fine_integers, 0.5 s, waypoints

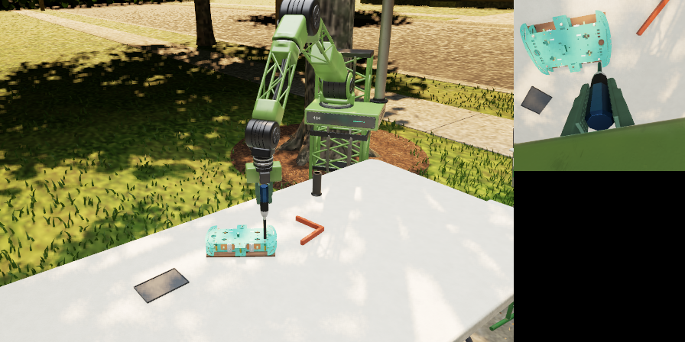R 986 -35 966, 0 0 -100, -46 89 0, 28. Base. Camera 2141 420 1641, -84 -35 -41, -37 93 -2
98562,-3466,96647,7478,-30467,-29,2762,0,0,0

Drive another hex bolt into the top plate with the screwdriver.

97851,-3801,95558,7478,-30469,-31,1461,-3,2,0
